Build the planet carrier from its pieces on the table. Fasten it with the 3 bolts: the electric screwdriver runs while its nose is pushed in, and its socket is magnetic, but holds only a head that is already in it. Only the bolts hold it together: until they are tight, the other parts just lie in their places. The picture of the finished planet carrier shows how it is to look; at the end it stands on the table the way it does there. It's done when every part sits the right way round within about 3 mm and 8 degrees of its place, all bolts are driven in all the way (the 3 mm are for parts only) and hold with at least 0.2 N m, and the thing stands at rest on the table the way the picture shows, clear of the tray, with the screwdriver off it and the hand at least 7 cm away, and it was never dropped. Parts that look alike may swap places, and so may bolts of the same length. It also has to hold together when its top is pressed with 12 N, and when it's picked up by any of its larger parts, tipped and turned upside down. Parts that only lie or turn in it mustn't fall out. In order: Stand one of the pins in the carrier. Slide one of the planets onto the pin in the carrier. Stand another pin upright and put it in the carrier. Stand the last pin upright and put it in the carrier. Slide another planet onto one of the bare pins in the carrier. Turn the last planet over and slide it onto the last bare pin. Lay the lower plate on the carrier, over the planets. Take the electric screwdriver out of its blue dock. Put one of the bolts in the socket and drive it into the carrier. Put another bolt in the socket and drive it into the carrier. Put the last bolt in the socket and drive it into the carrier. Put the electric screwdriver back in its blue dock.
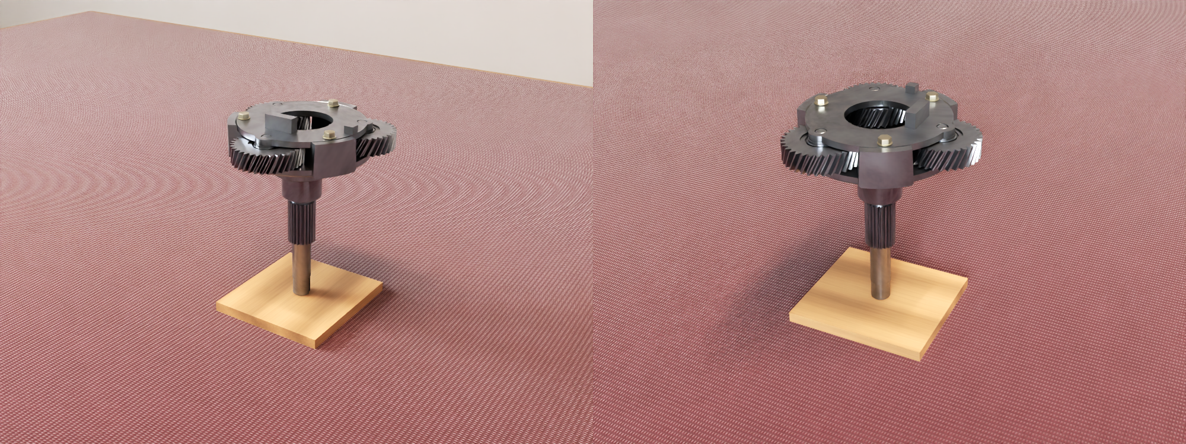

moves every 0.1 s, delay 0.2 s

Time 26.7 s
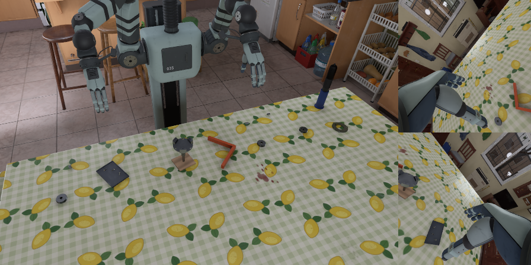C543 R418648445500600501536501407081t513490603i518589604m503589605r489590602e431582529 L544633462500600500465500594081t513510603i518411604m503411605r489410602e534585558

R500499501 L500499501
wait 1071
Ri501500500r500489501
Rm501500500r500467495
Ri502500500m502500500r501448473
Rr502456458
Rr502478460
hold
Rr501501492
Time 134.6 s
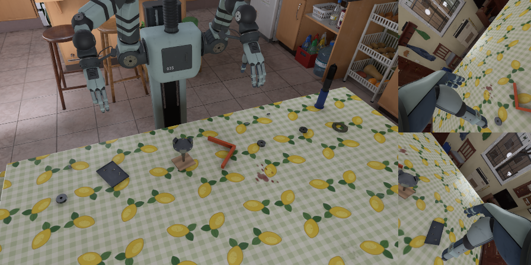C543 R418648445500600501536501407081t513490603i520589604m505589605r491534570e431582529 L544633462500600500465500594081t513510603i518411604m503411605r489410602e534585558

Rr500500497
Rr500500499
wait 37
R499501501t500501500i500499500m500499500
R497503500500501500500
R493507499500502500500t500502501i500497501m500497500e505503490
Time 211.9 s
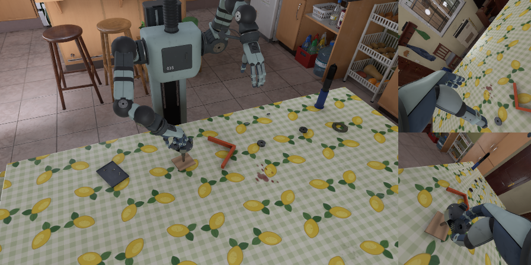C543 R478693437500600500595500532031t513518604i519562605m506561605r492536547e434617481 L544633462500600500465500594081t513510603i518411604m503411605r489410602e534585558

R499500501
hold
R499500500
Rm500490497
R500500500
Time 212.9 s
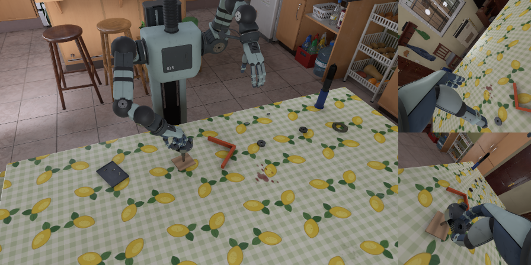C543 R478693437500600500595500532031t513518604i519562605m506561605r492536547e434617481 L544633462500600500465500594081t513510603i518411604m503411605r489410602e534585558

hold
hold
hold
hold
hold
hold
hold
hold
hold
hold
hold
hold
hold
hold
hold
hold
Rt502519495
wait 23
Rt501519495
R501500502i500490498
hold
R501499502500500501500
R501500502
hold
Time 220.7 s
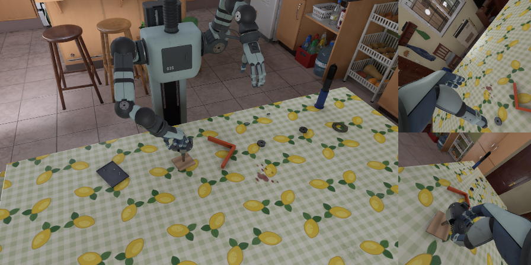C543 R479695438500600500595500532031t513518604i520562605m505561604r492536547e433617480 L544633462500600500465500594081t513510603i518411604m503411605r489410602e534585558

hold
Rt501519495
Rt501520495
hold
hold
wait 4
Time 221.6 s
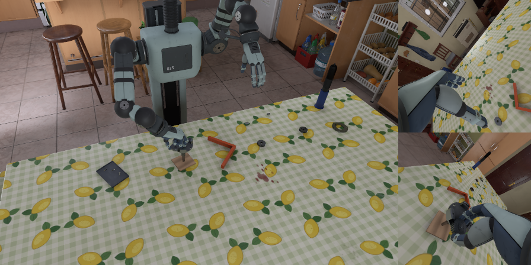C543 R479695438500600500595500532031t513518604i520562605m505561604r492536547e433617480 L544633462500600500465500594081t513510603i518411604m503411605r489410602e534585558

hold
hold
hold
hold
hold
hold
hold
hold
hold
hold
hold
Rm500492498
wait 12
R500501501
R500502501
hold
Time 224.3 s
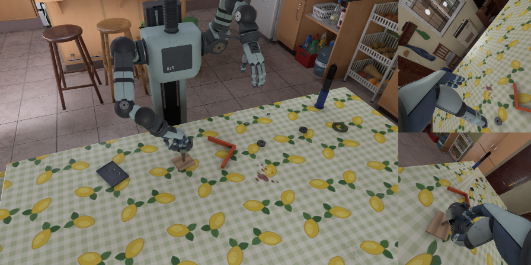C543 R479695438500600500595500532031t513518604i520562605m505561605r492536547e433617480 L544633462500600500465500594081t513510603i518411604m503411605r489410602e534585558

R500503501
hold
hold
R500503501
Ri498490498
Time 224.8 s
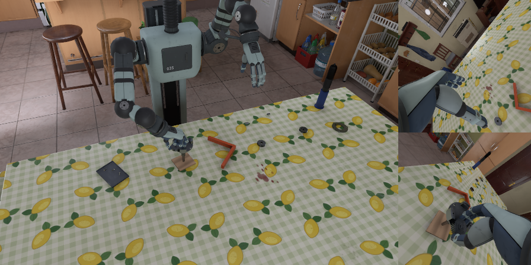C543 R479695438500600500595500533031t513518604i519562605m505561605r492536547e433618480 L544633462500600500465500594081t513510603i518411604m503411605r489410602e534585558

hold
R500504501
hold
hold
R500503501
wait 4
R500504501
hold
R500503501
hold
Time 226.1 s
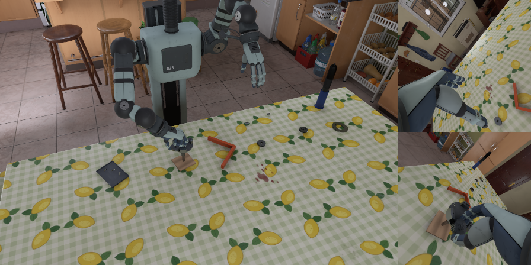C543 R479695438500600500595500533031t513518604i519561605m505561604r492536547e433618480 L544633462500600500465500594081t513510603i518411604m503411605r489410602e534585558

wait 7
R500504501t501517496i499493499m500493499
Rt500507499i500497500m500497500
Rt500499500i500501500m500501500
hold
Ri500502500m500501500
Rt500500499m500501500
Rt500499500i500504501m500503500
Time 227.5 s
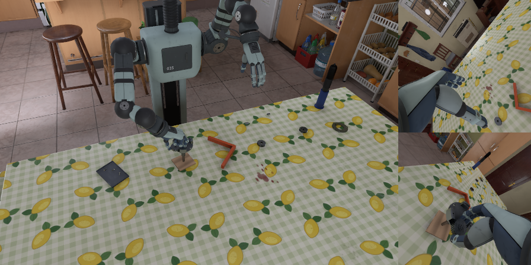C543 R479695438500600500595500533034t513515604i519561605m505562604r492536547e433618480 L544633462500600500465500594081t513510603i518411604m503411605r489410602e534585558

Rt500495500i500508501m500507501r500499502
Ri500510501m500508501r500499504
Ri500511501m500507501r500498505
Rt500499500i501510500m500506500r500499505
Ri501509500m500504501r500499504
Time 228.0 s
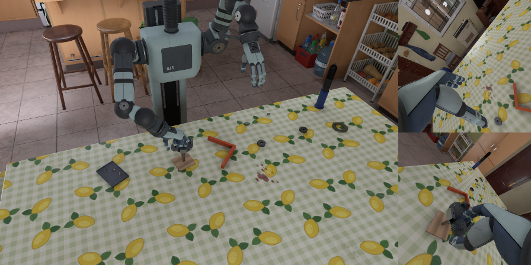C543 R478695437500600500595500533044t513511604i519565605m505568605r492535551e433618480 L543633462500600500465500594081t513510603i518411604m503411605r489410602e534585558

Ri501508500
hold
Rm501503501r500500501
Ri500501500m501503501
Ri500499500
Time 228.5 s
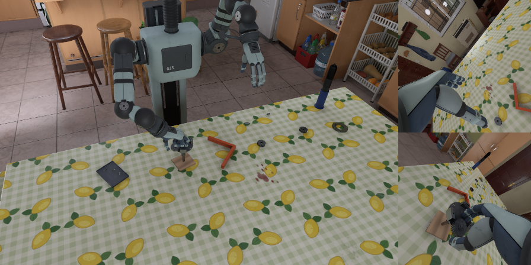C543 R479695437501600500595499533049t513511604i520574605m505569605r492534555e433618480 L544633462500600500465500594081t513510603i518411604m503411605r489410602e534585558

Ri500498500
Ri500497500m500503502
Ri500496500
Ri500495500m500503502
R499502502i500496500
R499500502
R499496502
R500491502i500499500
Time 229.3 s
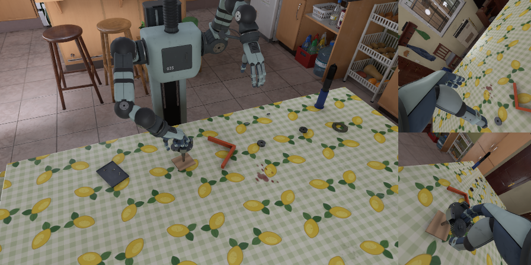C543 R479695438500600500595500532046t513511604i520569605m505569606r492534555e433617480 L544633462500600500465500594081t513510603i518411604m503411605r489410602e534585558

R500485501m501500500
R500482501m500497499
R500483501
R500487501
R500493502
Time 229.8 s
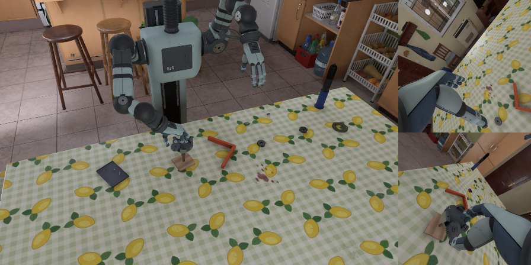C543 R479688437500600500595500533046t513511604i520568605m506569606r492534555e432614482 L544633462500600500465500594081t513510603i518411604m503411605r489410602e534585558

R500497502
hold
hold
hold
hold
hold
hold
R500499501
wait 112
Ri500499500m500499500
Rt500503500i499498500m500498499
R500500502t501511499i499494500m500494499r500500498
Rt501521497i499490499m500490498
R500501502t502529492i499485497m499485496r500500497
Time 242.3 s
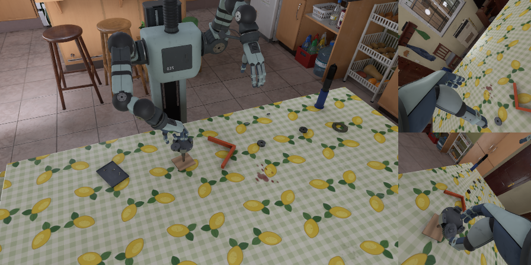C543 R479686438499600500595500532043t513512604i520567605m505567605r492534555e431614482 L544633462500600500465500594081t513510603i518411604m503411605r489410602e534585558

Rt502526491i499485497m499486496
R499502501t502519492i499487497m499487497r500500498
R499502501t501509497i499491498r500500498
R499502501t500505499i499492498m500494499r500500498
R500504502t498481508i501505503m501508505r500500499
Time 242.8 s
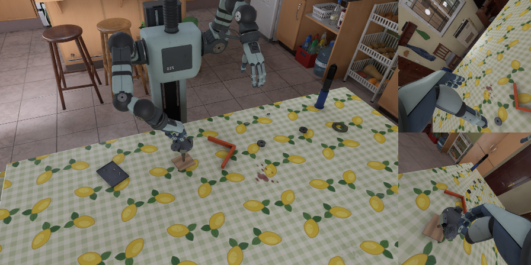C543 R479687438499600500595500533000t515543596i519549603m504548601r492534552e432614482 L544633462500600500465500594081t513510603i518411604m503411605r489410602e534585558

R500506502m501508504r500500505
R500506501r500500505
R499505501i501502500m500502501
R499503501
hold
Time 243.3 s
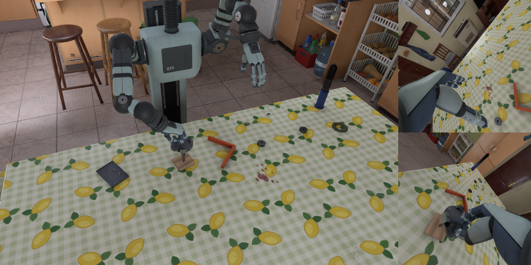C543 R478690438499600501595500533015t513526604i519554606m505553605r492534555e432615482 L544633462500600500465500594081t513510603i518411604m503411605r489410602e534585558

hold
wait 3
R500500501
R501501502
R501502502
hold
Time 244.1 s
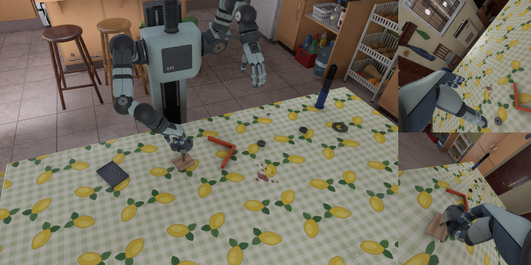C543 R478691438500600500595500532017t513525605i520554605m505554605r492534555e433615481 L544633462500600500465500594081t513510603i518411604m503411605r489410602e534585558

R500501501
hold
R500500501
R500500501
hold
R500500501
R499501502
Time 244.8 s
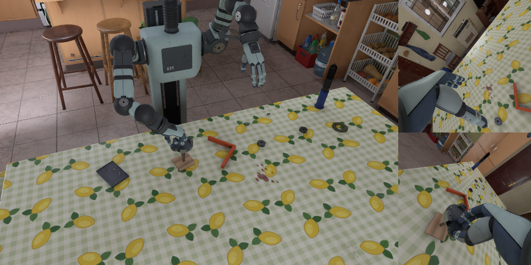C543 R479692438499600500595500533017t513525605i520554605m505554605r492534555e433616481 L544633462500600500465500594081t513510603i518411604m503411605r489410602e534585558

hold
R500499501
hold
hold
hold
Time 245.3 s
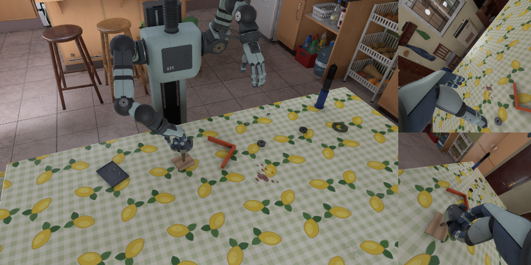C543 R479692438499600500595500533017t513525605i520554605m505554605r492534555e433616481 L544633462500600500465500594081t513510603i518411604m503411605r489410602e534585558

hold
hold
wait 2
R500501502
R500502502
R500504502
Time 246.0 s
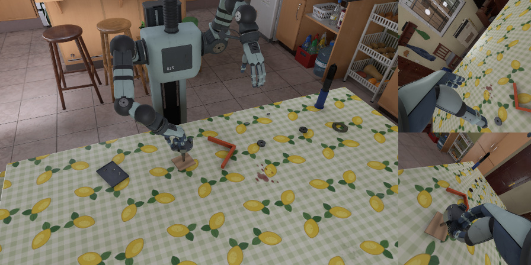C543 R479692438500600500595500532017t513525605i520554605m505554605r492534555e433616481 L544633462500600500465500594081t513510603i518411604m503411605r489410602e534585558

R499505501
Rt500501500
hold
Ri500501501m501501501
hold
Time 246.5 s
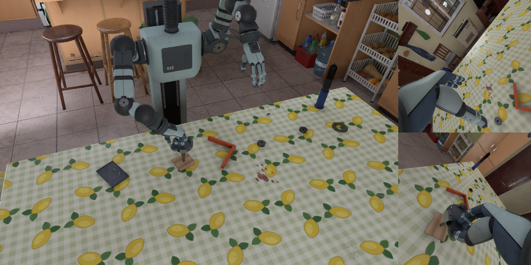C543 R479692438500600500595500533017t513524605i520553605m505553605r492534555e433616481 L544633462500600500465500594081t513510603i518411604m503411605r489410602e534585558

hold
Rm500502500
Rt500501499
hold
hold
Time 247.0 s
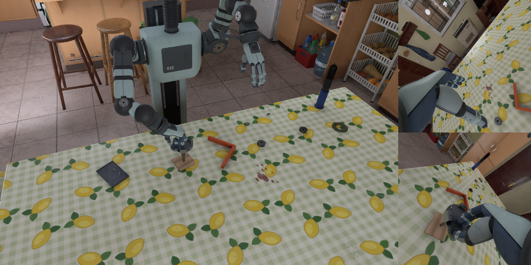C543 R479692438500600500595500533017t513525605i520553605m506553605r492534555e433616481 L544633462500600500465500594081t513510603i518411604m503411605r489410602e534585558

Rt500502500
R500504501
Rt500503500i500499500m500499500
Rt501507498i499496499m500496499r500500498
Rt501509497i499495498m500495498
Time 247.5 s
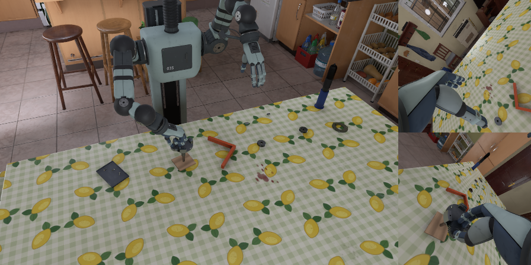C543 R479692438500600500595500533016t513525604i520553605m505554605r492534555e433616481 L544633462500600500465500594081t513510603i518411604m503411605r489410602e534585558

R499504501t500506499i499495499m500497499r500500497
R499503501t499495502i501503501m500503502r500500502
Rt499492503i501505502m500504502
Rt499491502i501506501
R499501501t499489502i501507501m500504501
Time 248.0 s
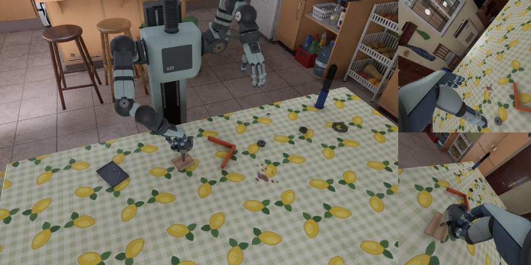C543 R479693438500600500595500533007t513531603i519550605m505551605r492534555e433616481 L544633462500600500465500594081t513510603i518411604m503411605r489410602e534585558

R498498501t499488502i501508501m500505501
R498492500t500488502
R499484500t500490500i500504500m500506500
R500479501t501500500i499499500m500501500
R500483502t500500499i499501500m500503500
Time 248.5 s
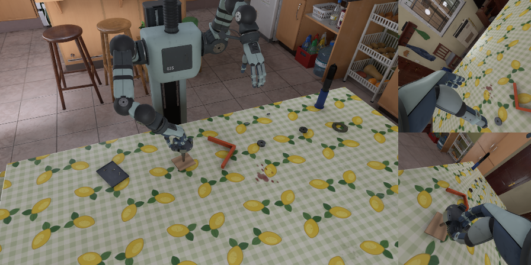C543 R479690437499600501595500532028t512518605i521559606m505557606r492534556e432615482 L544633462500600500465500594081t513510603i518411604m503411605r489410602e534585558

R500490502i500502500m500502500
R500495501
hold
hold
hold
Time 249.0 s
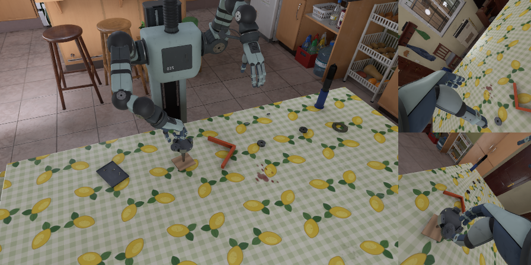C543 R479685437499600500595500533030t512518605i520561606m505560605r492534556e431613482 L544633462500600500465500594081t513510603i518411604m503411605r489410602e534585558

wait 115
Lm500501500
Li498500500m500513500r500507501
Li497500500m500540488r500532497
Li496500500m501546471r501553476
Li497500500m502536460r502547460
Lm502516469r501524458
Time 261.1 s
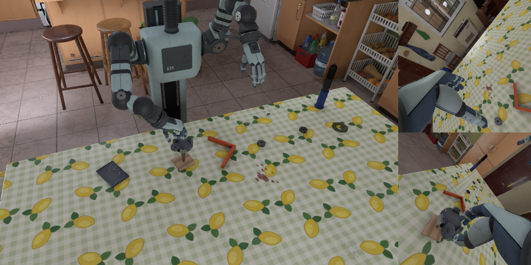C543 R479685438499600500595500533030t512518605i520561606m505561605r492534556e431613482 L544633462500600500465500594069t513510603i515411604m503448594r490443598e534585558

Li499500500r501505475
Lm500501495r501499491
Lr500499497
hold
Lr500500499
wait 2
